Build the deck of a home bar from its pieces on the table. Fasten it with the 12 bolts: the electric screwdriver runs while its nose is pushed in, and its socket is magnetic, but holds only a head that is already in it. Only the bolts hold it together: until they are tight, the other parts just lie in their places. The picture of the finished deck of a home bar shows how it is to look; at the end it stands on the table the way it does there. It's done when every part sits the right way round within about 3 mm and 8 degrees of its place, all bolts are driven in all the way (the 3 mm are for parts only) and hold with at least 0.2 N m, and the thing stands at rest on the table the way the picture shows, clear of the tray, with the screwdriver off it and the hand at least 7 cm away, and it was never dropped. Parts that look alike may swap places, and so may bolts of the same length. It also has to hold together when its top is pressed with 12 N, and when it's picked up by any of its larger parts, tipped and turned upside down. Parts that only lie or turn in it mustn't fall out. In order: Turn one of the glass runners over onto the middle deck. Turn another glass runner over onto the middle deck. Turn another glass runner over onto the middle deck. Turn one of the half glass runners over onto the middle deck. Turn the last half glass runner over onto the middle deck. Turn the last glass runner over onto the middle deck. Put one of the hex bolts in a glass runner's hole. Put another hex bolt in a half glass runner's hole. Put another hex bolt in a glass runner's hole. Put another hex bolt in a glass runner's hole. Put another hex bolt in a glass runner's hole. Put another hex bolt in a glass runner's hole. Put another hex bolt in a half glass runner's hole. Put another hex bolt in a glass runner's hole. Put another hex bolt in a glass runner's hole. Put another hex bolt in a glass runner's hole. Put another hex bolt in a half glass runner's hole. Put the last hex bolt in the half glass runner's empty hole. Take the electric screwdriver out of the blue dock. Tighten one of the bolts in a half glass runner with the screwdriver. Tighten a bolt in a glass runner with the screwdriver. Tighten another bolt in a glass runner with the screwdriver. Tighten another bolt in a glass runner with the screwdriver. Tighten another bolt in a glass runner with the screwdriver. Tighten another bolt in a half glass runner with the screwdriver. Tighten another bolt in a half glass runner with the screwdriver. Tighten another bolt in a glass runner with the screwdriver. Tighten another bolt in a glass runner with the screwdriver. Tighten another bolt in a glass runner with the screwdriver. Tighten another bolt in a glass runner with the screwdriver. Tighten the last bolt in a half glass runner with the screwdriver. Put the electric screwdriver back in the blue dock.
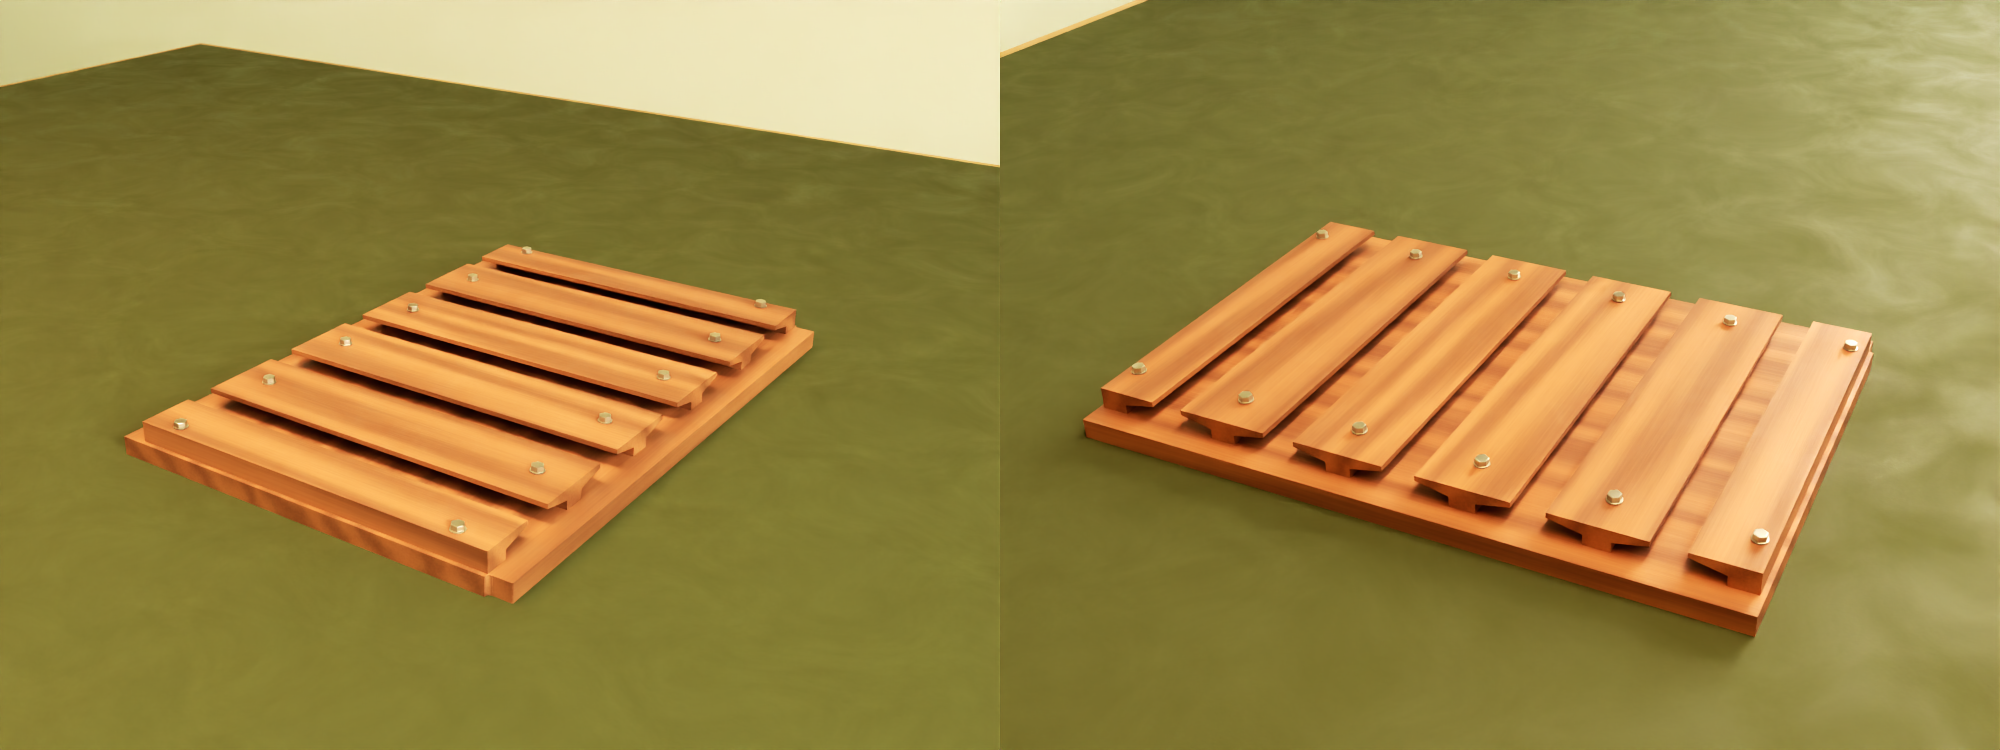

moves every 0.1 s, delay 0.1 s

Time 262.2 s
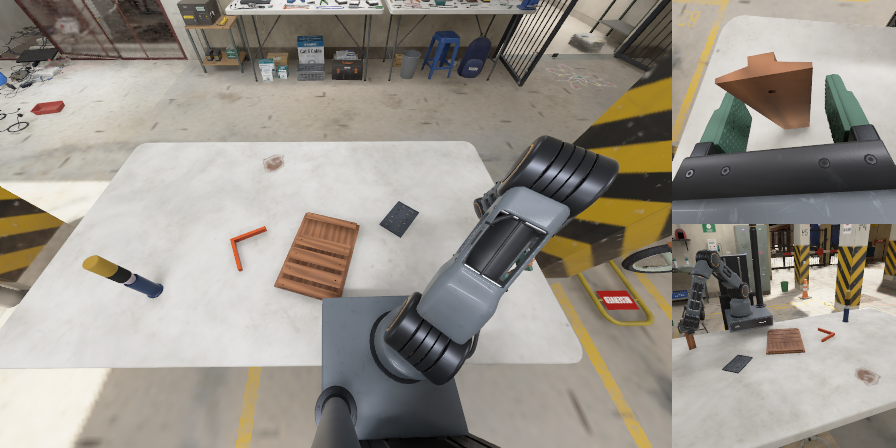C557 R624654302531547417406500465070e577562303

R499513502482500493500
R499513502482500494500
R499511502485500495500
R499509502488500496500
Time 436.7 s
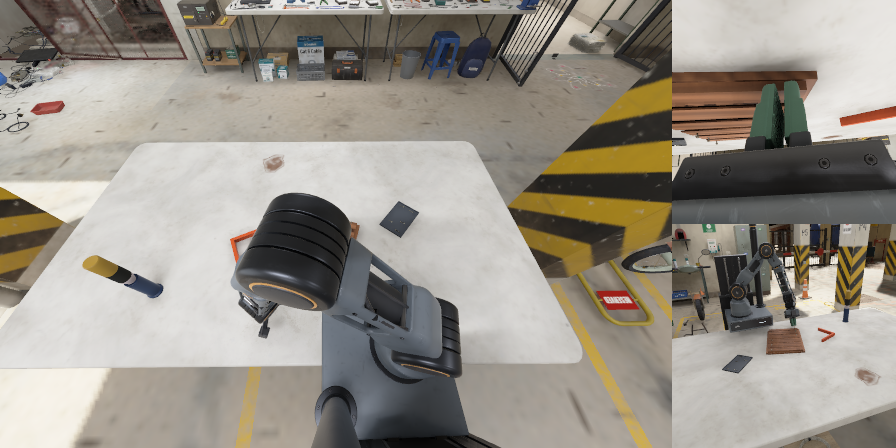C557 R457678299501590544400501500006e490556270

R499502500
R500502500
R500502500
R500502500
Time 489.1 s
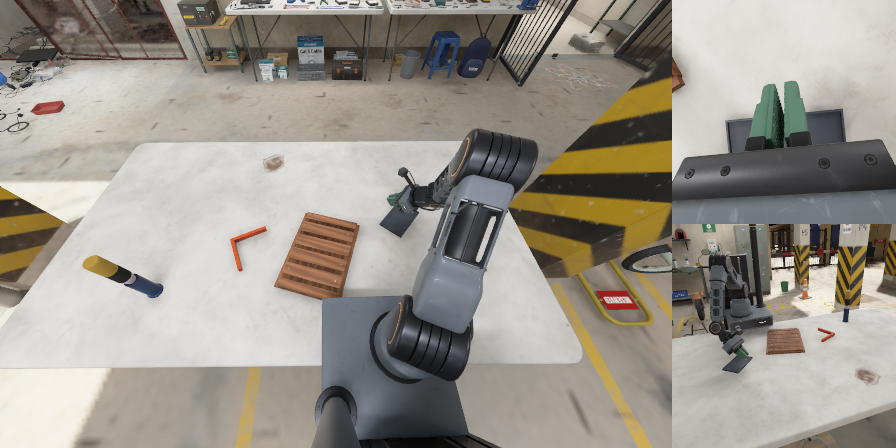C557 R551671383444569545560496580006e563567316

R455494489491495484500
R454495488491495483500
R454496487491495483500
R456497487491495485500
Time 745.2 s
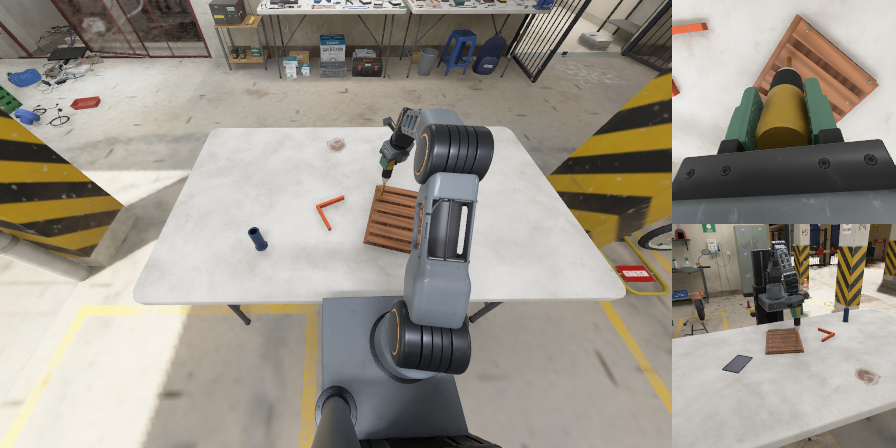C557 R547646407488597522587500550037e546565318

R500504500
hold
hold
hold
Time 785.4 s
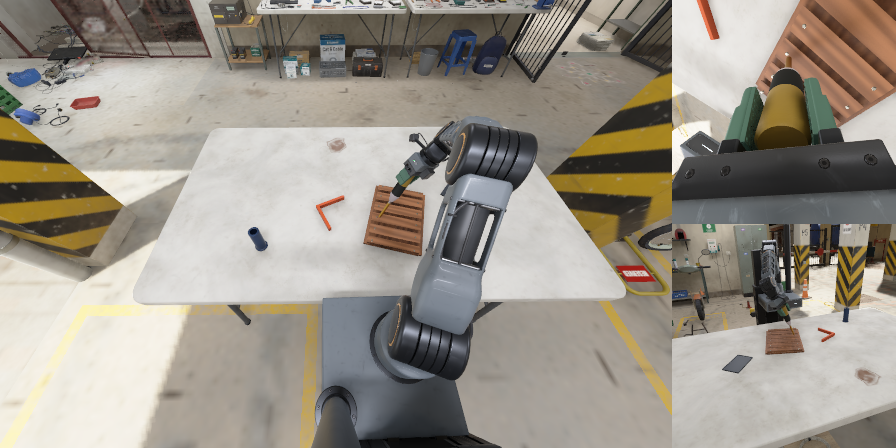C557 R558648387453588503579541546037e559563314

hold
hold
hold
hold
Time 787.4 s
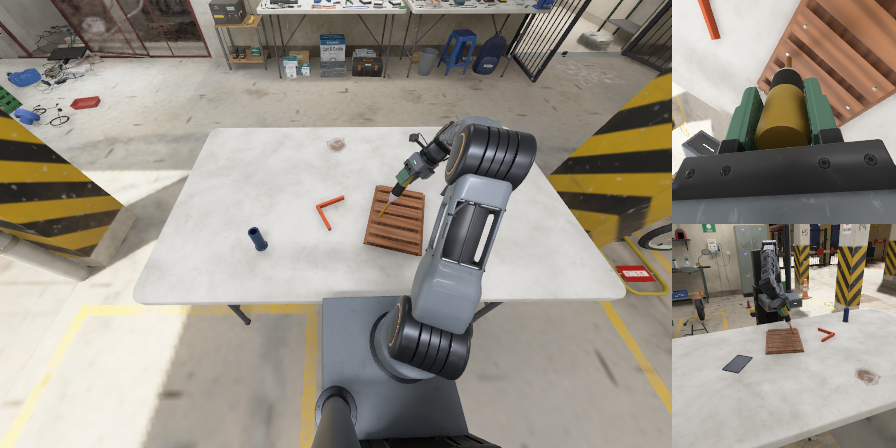C557 R558648387453588502579541546037e559563314

R492485489503500496500
R485479481504500492500
R479480475506500489500
R474484471507500487500
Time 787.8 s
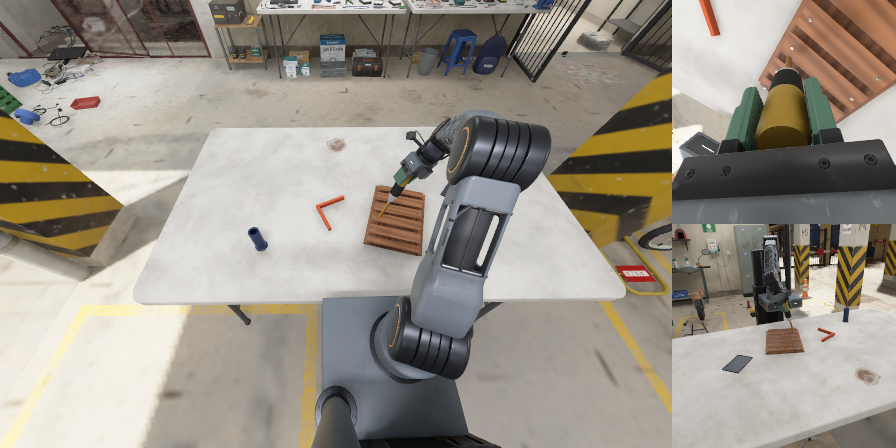C557 R554642381461592507582532547037e555556308

R472489468507500487500
R472494467507500487500
R474499470507500488500
R479503476505500490500
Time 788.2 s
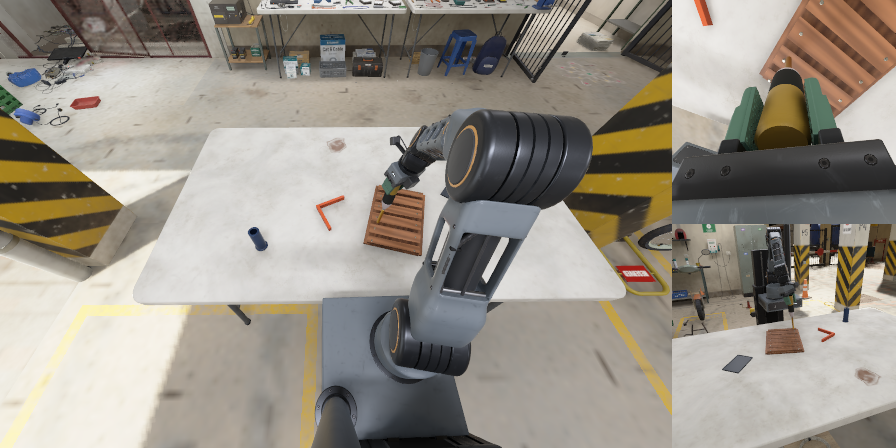C557 R543639368479596518586510550037e545544292

R486507484503500494500
R494508492501500497500
hold
hold
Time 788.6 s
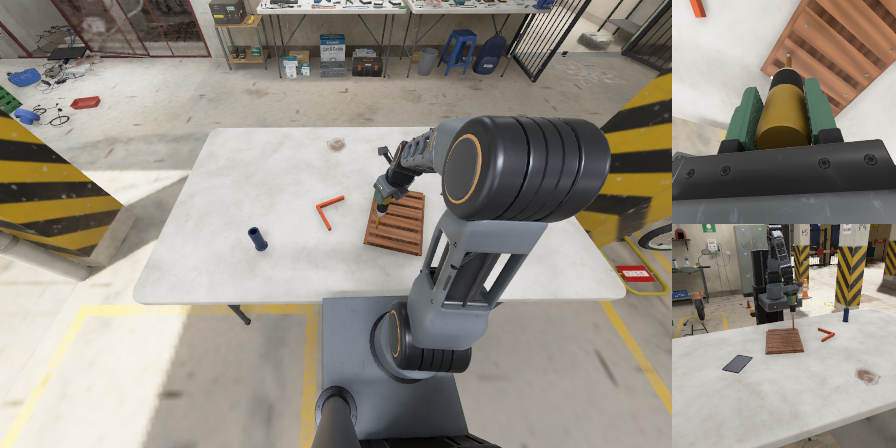C557 R537642362487597522587500550037e541541285

hold
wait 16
R500499501
R499500502
R498500503
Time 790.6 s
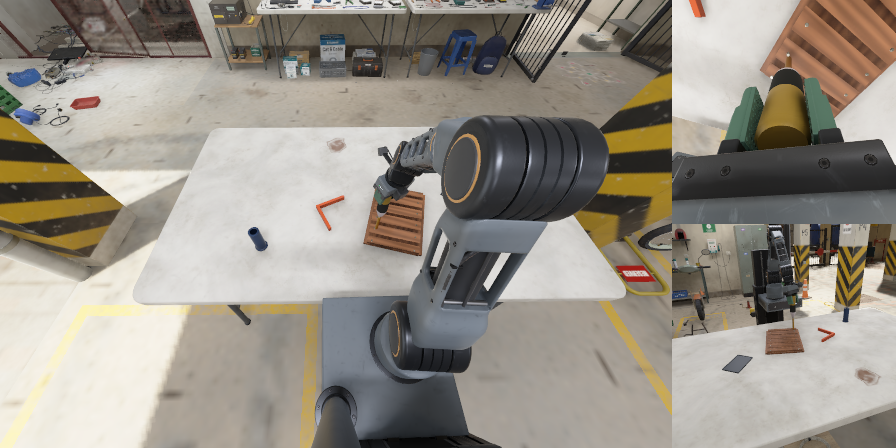C557 R538642363487597522587500550037e541541285

R498500503
R499500503
R499500502
R499500501
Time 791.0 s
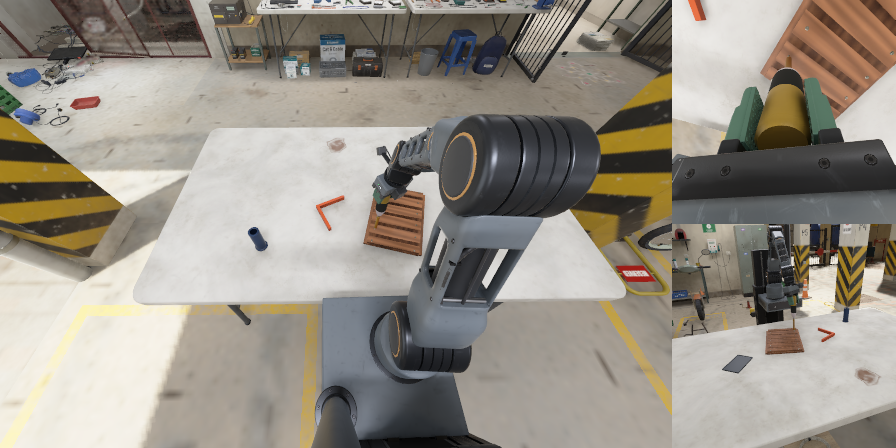C557 R537643364487597522587500550037e541542286

hold
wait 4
R500500500
R500502500
hold
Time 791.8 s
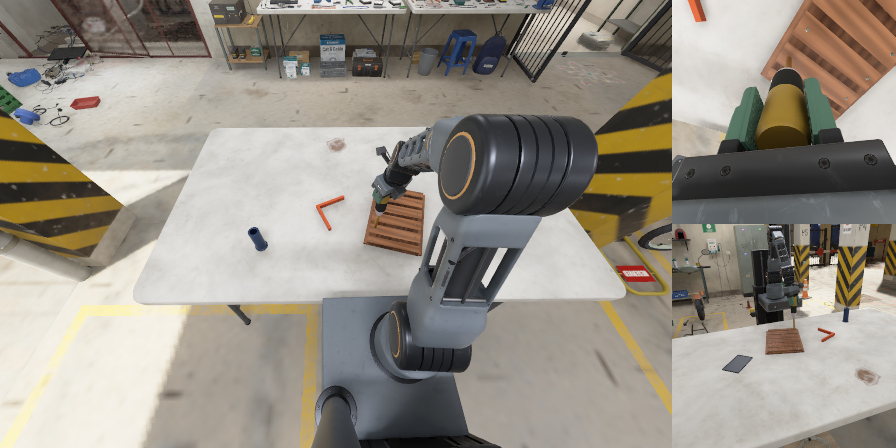C557 R537643364487597522587500550037e541542287

R500500500
hold
R500500501
hold
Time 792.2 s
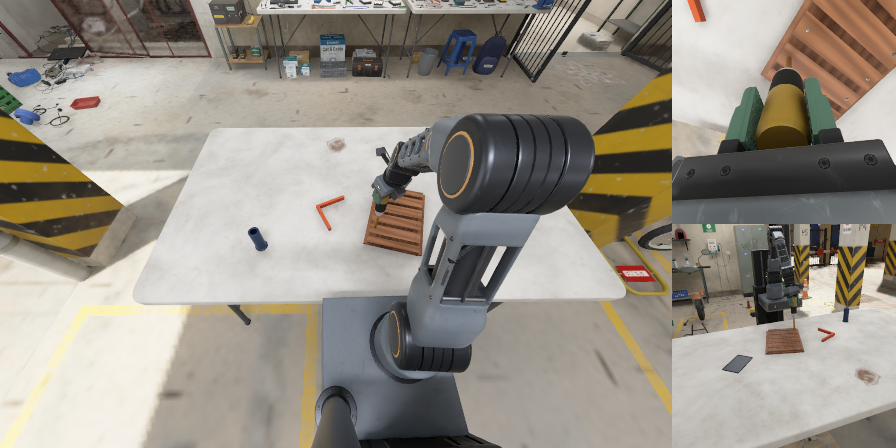C557 R537644364487597522587501550037e541542287

R500501501
R500502501
R500503500
hold
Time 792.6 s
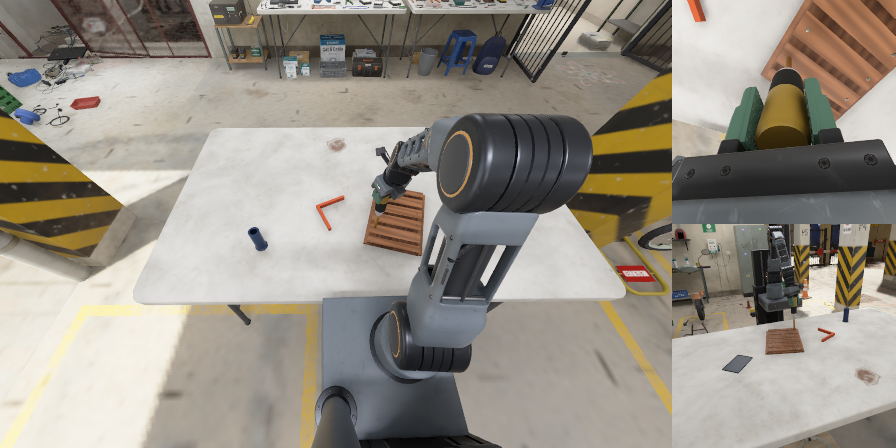C557 R536644365487597521587501550037e541542288

hold
R500502500
hold
hold
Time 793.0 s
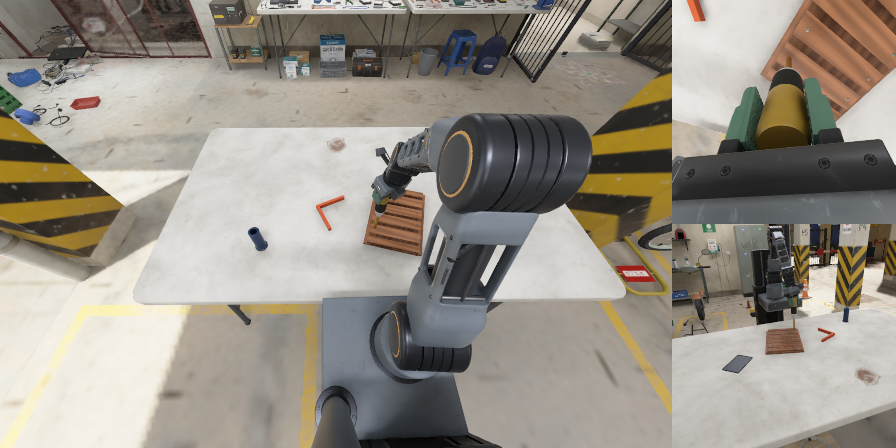C557 R537644365487597521587501550037e541542288

hold
hold
hold
hold
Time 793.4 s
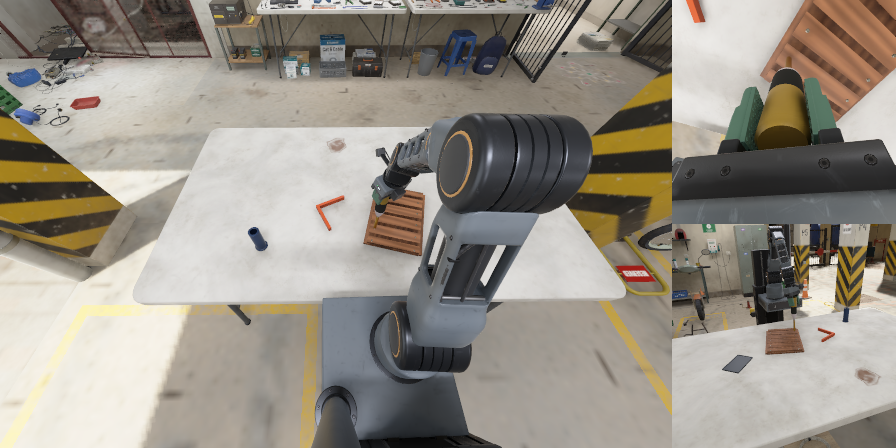C557 R537644365487597522587500550037e541542288

R500503500
R500505500
R500505500
hold
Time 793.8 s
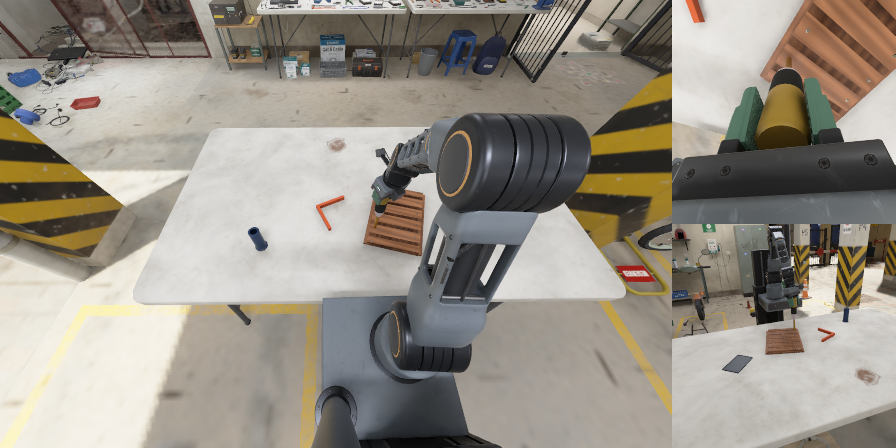C557 R536645365487597522587500550037e541543288

hold
hold
R500503500
hold
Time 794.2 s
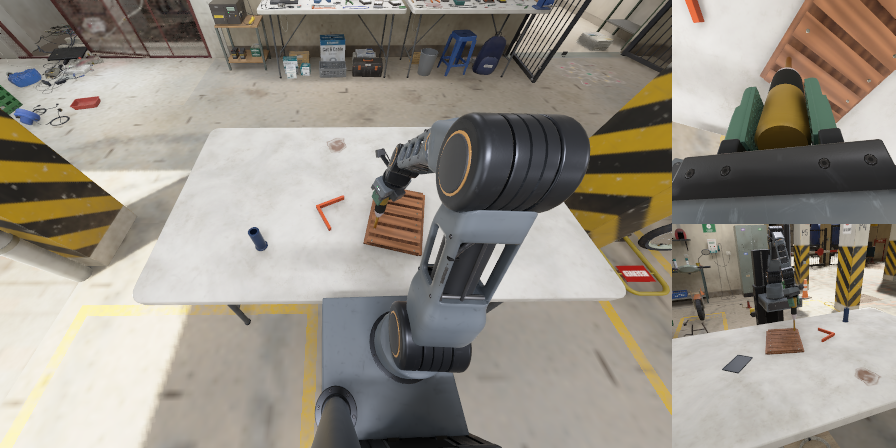C557 R537645365487597522587500550037e541543289

hold
hold
R500503500
hold
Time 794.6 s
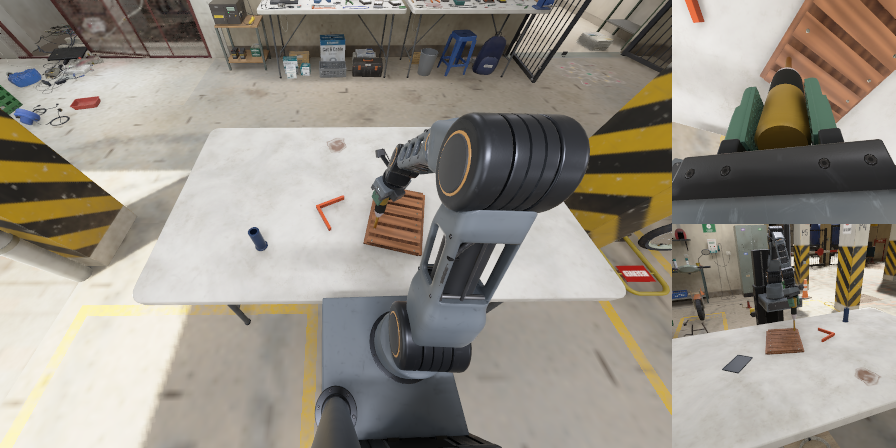C557 R537645365487597522587500550037e541543289

hold
R500503500
hold
R500504500
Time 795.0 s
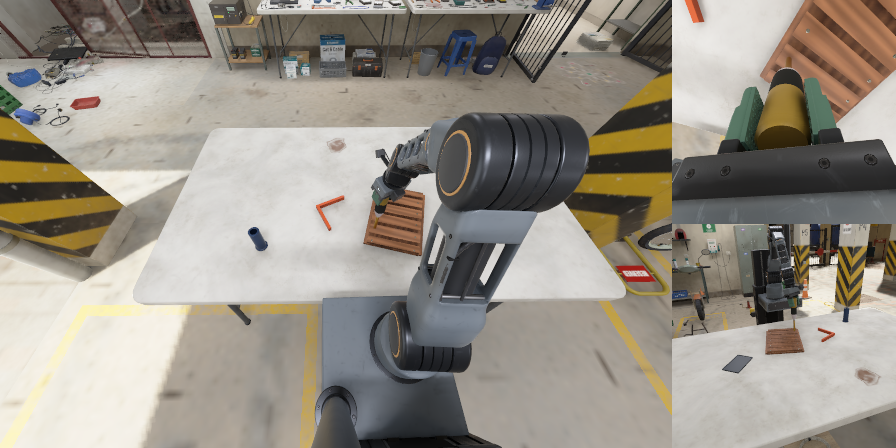C557 R537645365487597522587500550037e541543289

hold
R500503500
hold
hold
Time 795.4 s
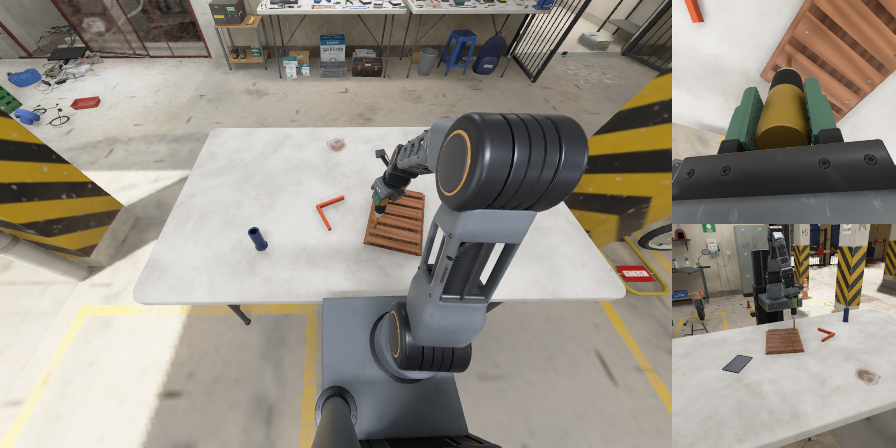C557 R537646365487597522587500550037e541543289

hold
hold
hold
R500503500
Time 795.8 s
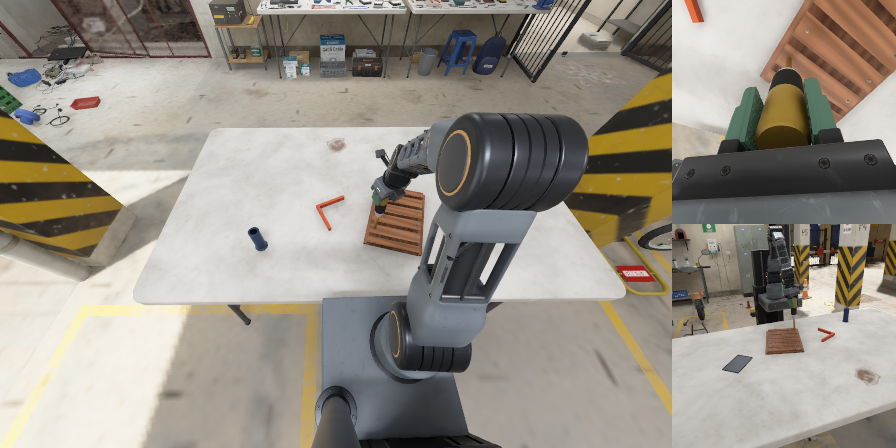C557 R537646365487597522587500550037e541543289

hold
hold
R500503500
R500504500
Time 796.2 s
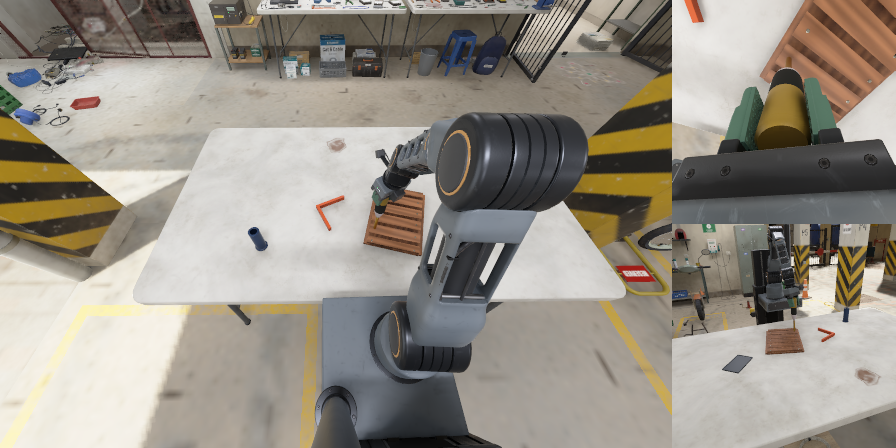C557 R537646365487597522587500550037e541543289

hold
R500503500
hold
R500503500
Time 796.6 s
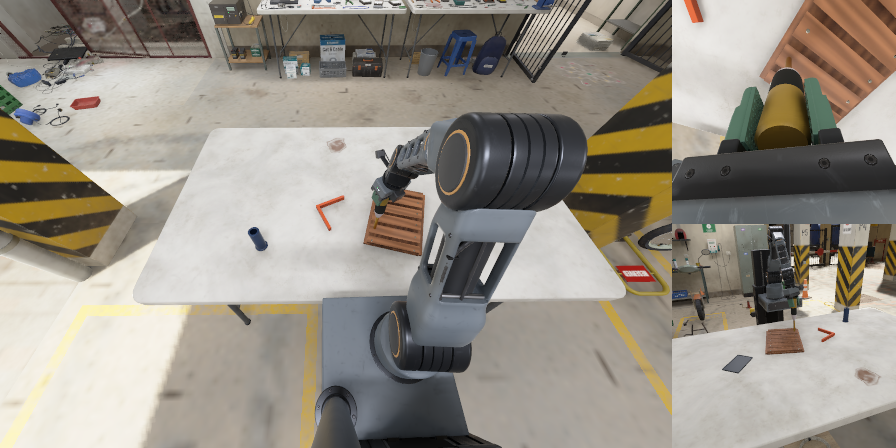C557 R537646365487597522587500550037e541543289

hold
hold
hold
hold
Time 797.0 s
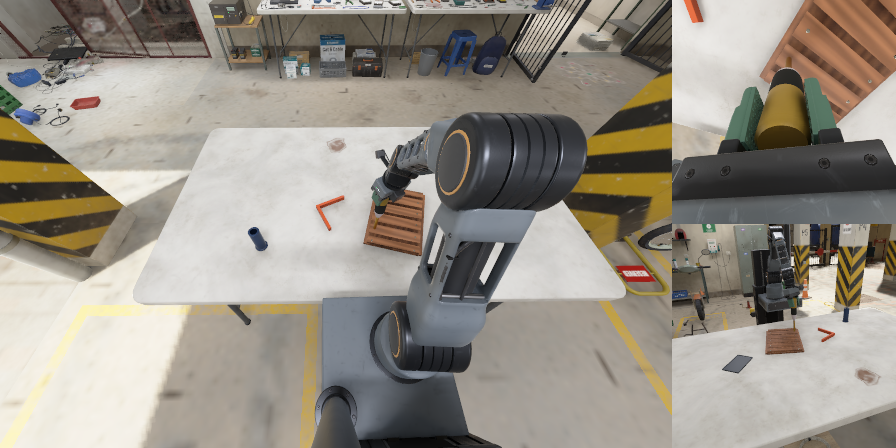C557 R537646365487597522587500550037e541543289

R500503501
hold
hold
R500503500
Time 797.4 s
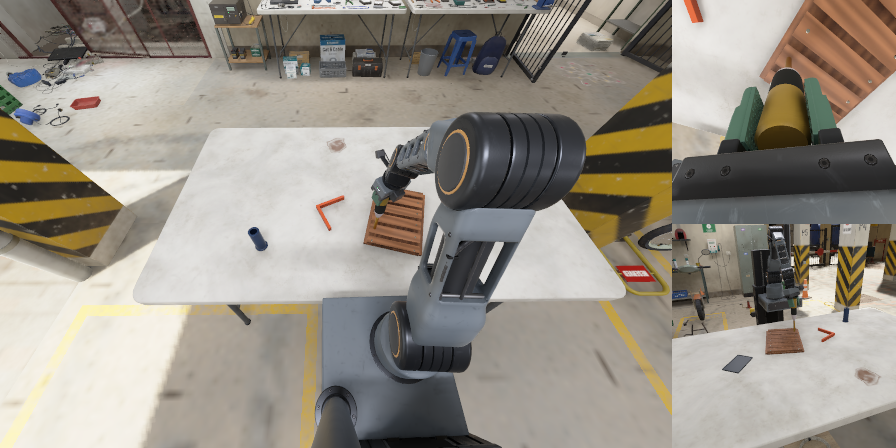C557 R537646365487597522587500550037e541543289

hold
hold
R500503500
hold
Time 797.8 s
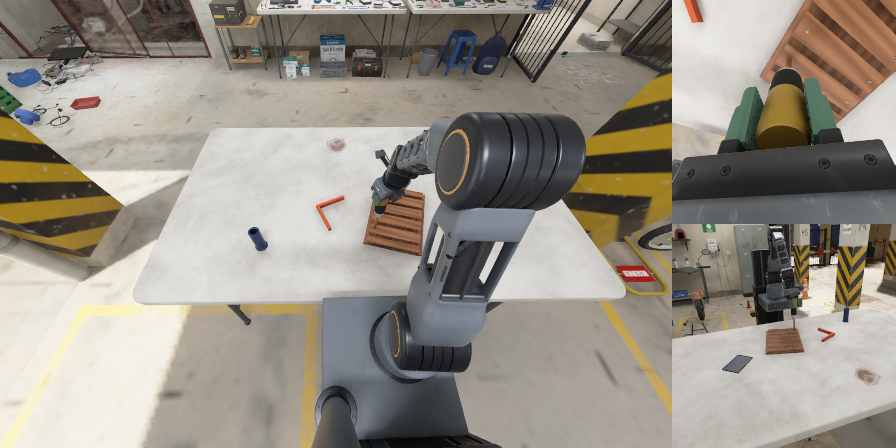C557 R537646365487597522587500550037e541543289

hold
hold
hold
hold
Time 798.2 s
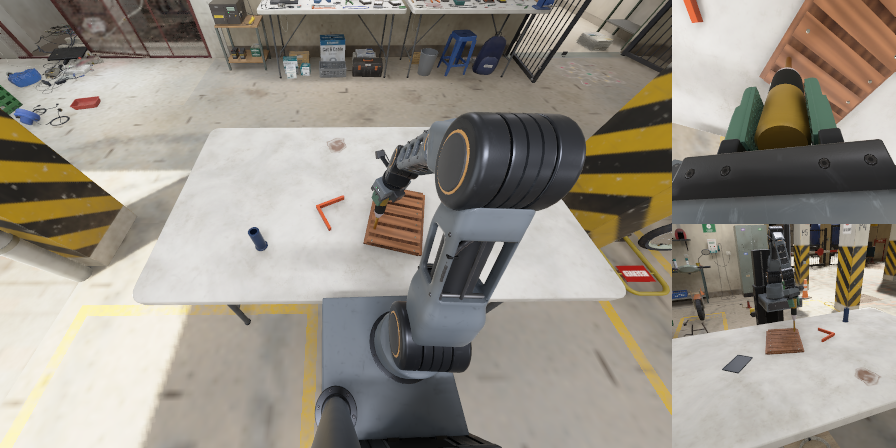C557 R537646365487597522587500550037e541543289

R500503500
hold
hold
R500503500
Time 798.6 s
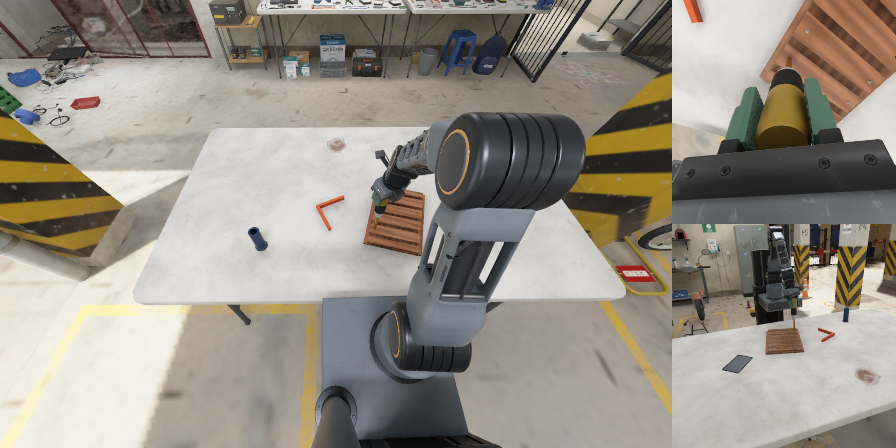C557 R537647365487597522587500550037e541543290

hold
hold
hold
hold
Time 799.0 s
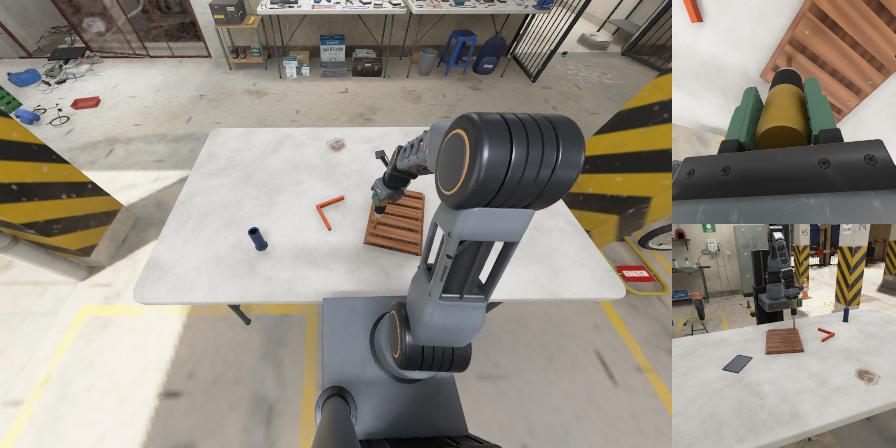C557 R537647365487597522587500550037e541543290

hold
hold
hold
hold
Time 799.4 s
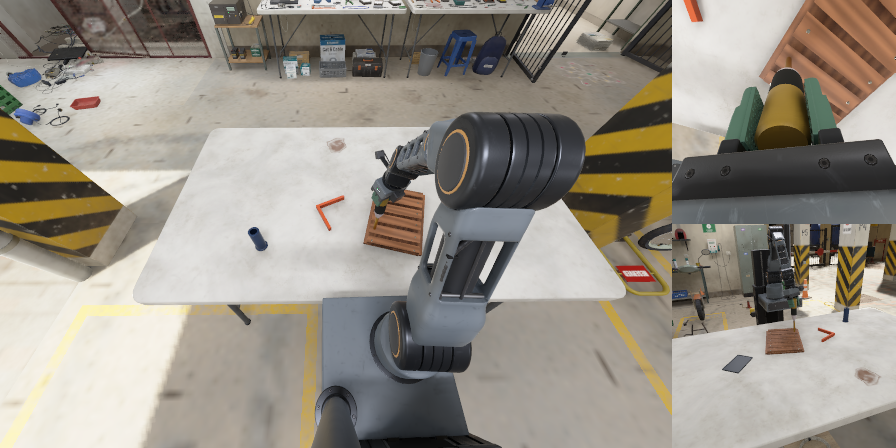C557 R536647365487597522586500551037e541543290

hold
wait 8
R500501500
R501499500
R509499504498500504500
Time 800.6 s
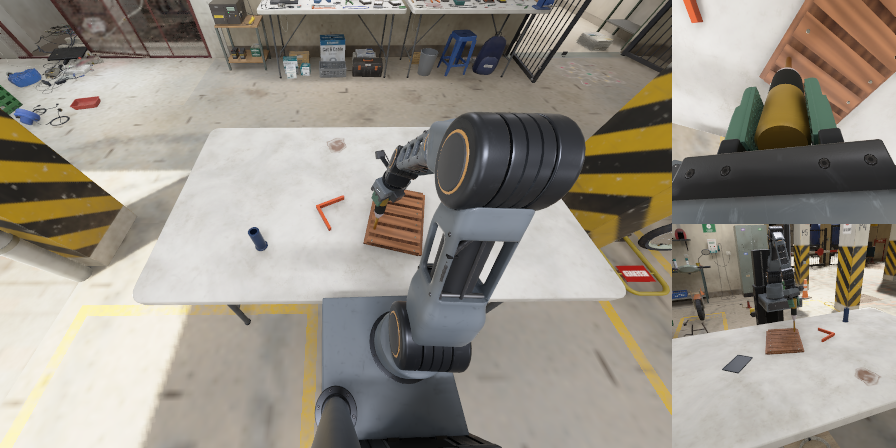C557 R537647365487597522587500550037e541543289

R520500510494500510500
R527503515492500514500
R528505516491500515500
R528507515492500515500
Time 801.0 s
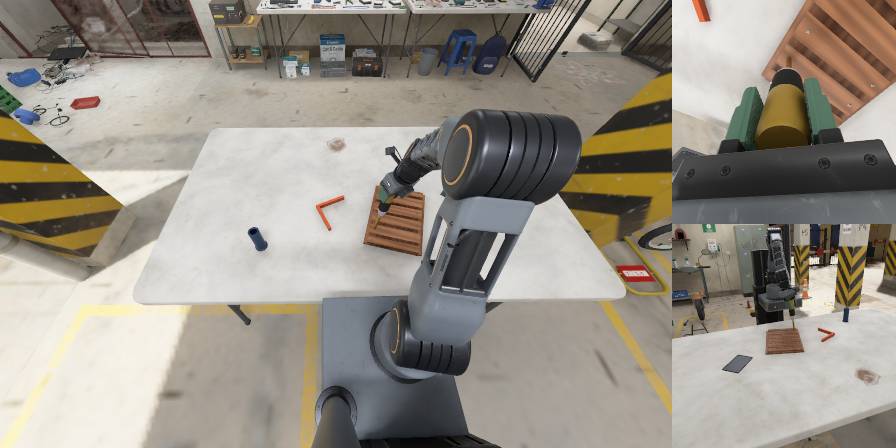C557 R543646368473595514585517550037e546546295

R527507515492500514500
R520503511494501510500
R509498505
R503494497
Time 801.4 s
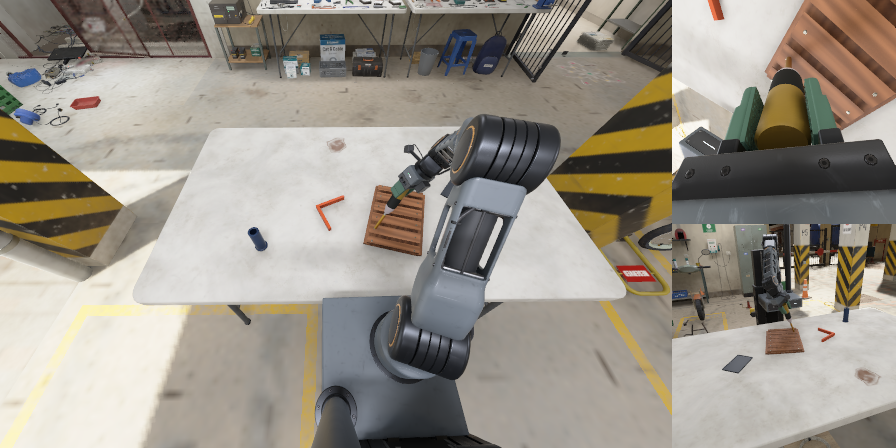C557 R553649374454589503579540546037e555555306

R503494494500500500500
R504496494
hold
hold
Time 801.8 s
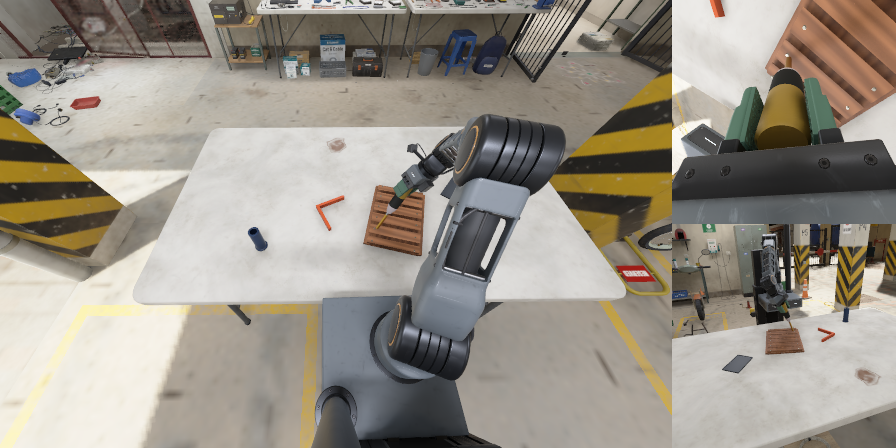C557 R554647373453588503579540546037e556554305

hold
hold
hold
hold
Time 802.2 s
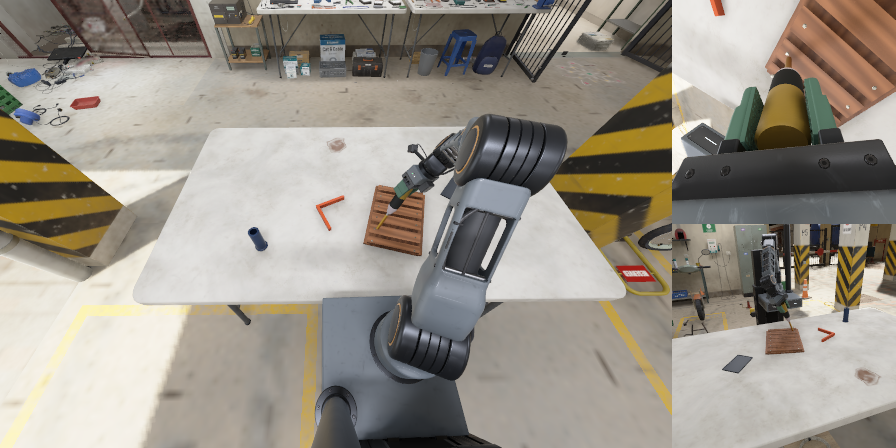C557 R554647372454589503579540546037e556554305

hold
hold
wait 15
R497493496501500499500
R491484488502500496500
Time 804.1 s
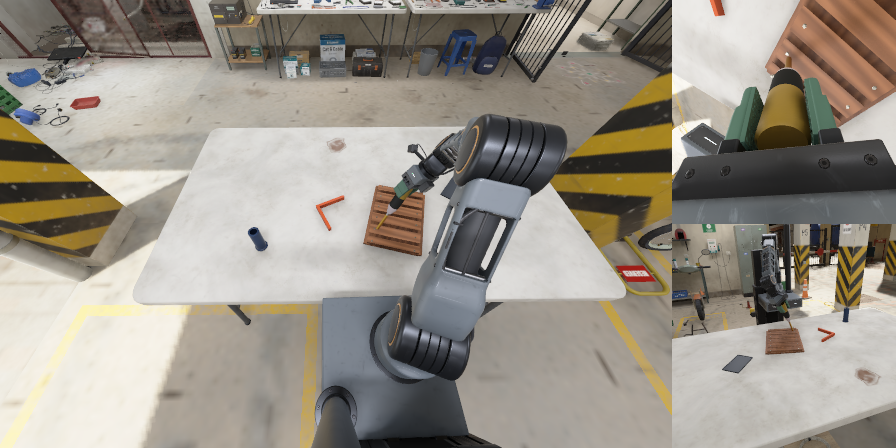C557 R554647372454589503579540546037e556554305

R483479479504500492500
R477481473506500489500
R474486469507500487500
R473491467507500487500
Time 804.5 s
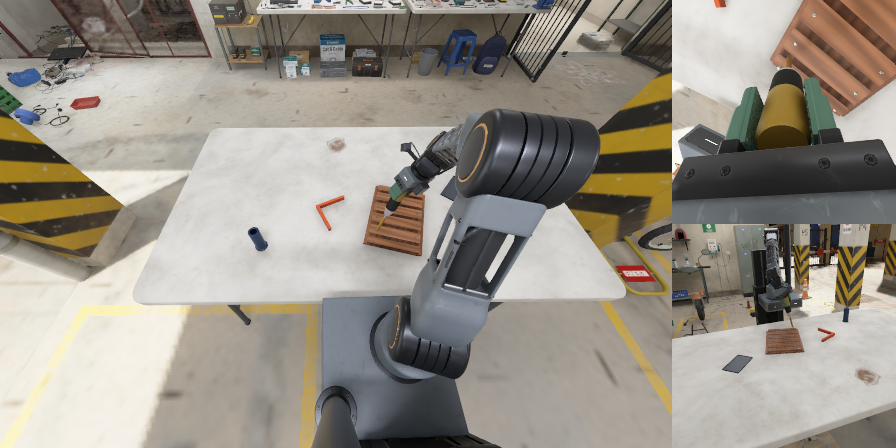C557 R547640363466593510584526548037e550545293

R473495467507500487500
R474499469507500488500
R480504476506500491500
R488507486503499495500
